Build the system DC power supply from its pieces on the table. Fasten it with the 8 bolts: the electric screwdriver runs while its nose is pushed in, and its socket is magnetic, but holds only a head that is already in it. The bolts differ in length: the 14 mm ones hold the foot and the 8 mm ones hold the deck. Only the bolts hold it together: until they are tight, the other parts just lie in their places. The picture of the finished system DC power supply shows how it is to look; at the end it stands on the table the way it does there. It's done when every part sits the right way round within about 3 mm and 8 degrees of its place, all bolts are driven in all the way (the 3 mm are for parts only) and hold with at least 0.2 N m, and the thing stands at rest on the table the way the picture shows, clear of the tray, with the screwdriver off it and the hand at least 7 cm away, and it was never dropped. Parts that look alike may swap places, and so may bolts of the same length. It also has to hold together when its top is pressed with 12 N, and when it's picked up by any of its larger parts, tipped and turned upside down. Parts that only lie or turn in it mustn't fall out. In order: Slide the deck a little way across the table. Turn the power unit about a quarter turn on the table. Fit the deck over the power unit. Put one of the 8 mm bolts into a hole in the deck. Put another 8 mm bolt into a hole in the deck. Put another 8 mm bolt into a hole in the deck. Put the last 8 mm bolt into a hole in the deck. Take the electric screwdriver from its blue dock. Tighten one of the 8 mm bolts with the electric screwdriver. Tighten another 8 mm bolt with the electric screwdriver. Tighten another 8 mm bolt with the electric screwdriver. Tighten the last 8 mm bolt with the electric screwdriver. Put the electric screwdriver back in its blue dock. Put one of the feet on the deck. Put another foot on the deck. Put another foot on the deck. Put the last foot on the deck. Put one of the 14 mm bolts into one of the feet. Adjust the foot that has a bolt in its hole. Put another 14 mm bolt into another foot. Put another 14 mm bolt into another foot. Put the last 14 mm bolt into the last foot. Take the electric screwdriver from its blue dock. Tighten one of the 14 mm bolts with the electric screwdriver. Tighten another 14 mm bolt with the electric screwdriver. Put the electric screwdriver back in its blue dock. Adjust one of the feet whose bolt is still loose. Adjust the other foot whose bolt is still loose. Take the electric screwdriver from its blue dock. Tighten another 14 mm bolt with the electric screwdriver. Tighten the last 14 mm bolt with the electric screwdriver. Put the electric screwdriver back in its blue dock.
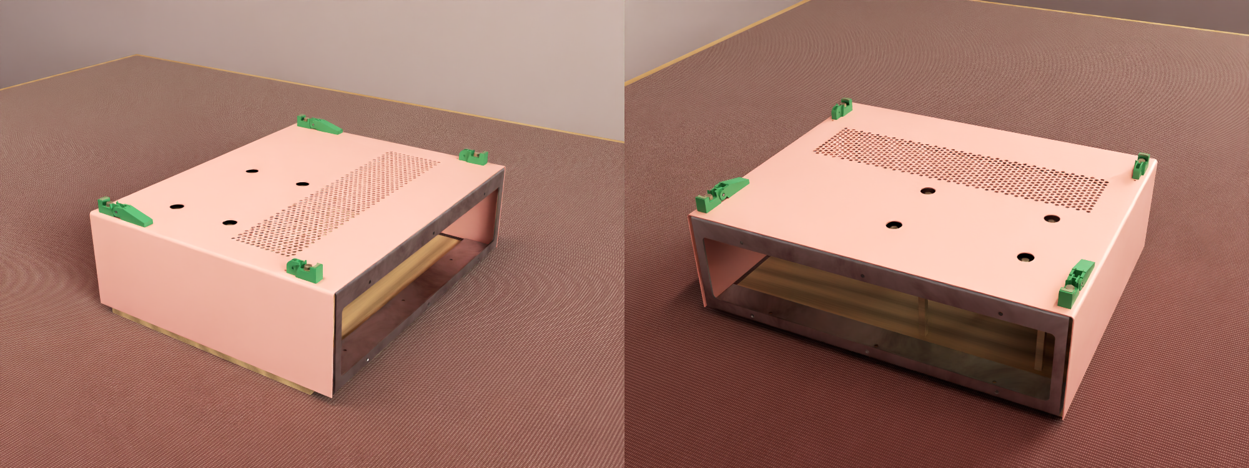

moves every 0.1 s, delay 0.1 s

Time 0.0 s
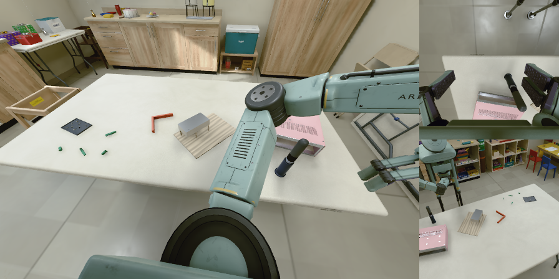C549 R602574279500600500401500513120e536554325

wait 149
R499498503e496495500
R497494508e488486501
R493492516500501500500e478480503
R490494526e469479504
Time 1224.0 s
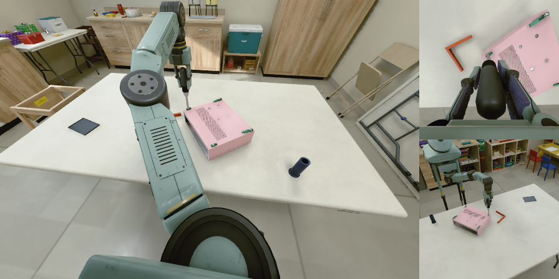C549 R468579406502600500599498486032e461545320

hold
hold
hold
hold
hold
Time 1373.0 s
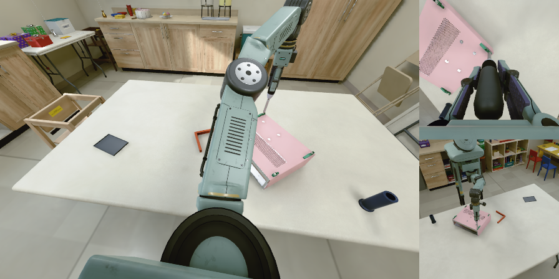C549 R569576396505600498531501595032e517541326

hold
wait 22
R499499500
hold
hold
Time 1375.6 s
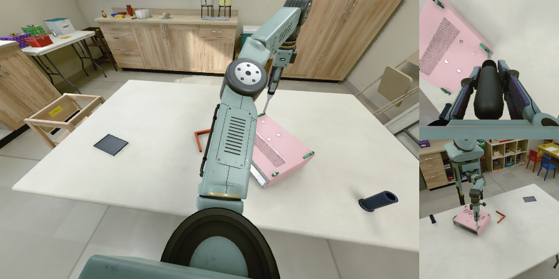C549 R569577396504600498531501595032e517541326

R500499500
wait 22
R500500500
R500501500
R500502499
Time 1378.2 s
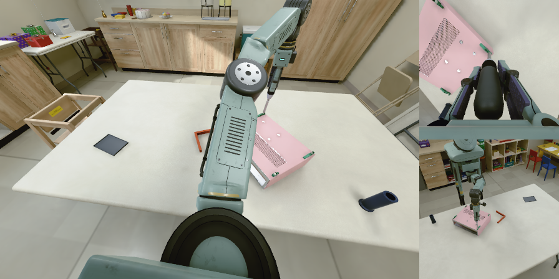C549 R569577396504600498531501595032e517541327

R500502499
hold
R499501499
hold
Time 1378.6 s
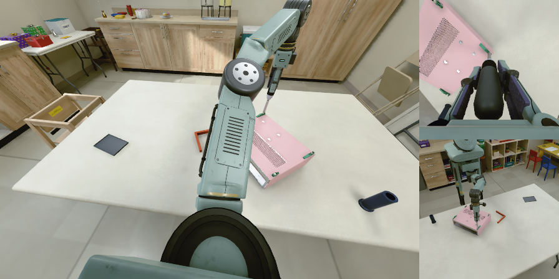C549 R569577396504600498531500595032e515541327

R499501498
hold
hold
hold
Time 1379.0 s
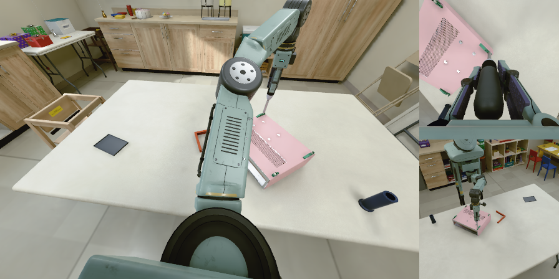C549 R569577396505600499531500595032e514541327

hold
hold
hold
hold
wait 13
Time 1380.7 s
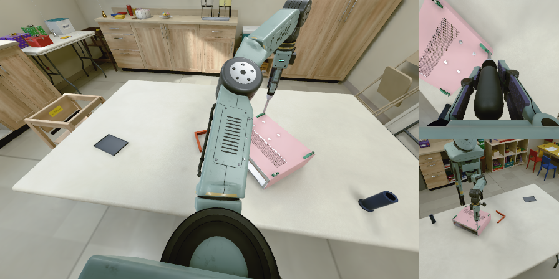C549 R569577396505600499531500595032e514541327

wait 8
R500501498
hold
hold
hold
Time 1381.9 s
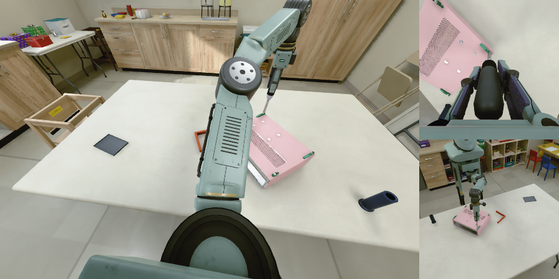C549 R569577396505600498531500595032e514541327

R500501500
hold
hold
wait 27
R500500501
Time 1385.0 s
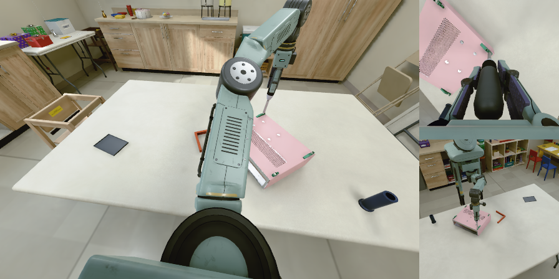C549 R569577396504600498531500595032e514541327

hold
R500501500
hold
hold
